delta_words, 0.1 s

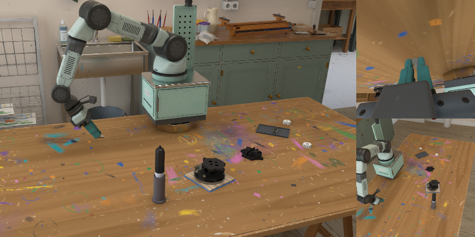R -310 717 1498, 58 81 7, -12 0 99, 11. Camera 775, 1 39 92, 100 -4 0

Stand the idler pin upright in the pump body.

R right 28 up 21 near 26 tipnear 1 ccw 9 tipleft 7 close 11
